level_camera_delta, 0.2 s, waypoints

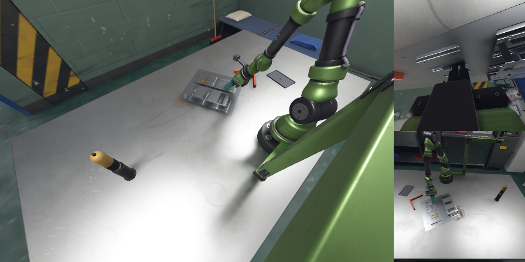R 174 503 612, -49 82 30, -53 0 -85, 6. Camera 531, 0 85 52, 100 0 0

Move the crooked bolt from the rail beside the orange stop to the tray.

R500501500498500497499
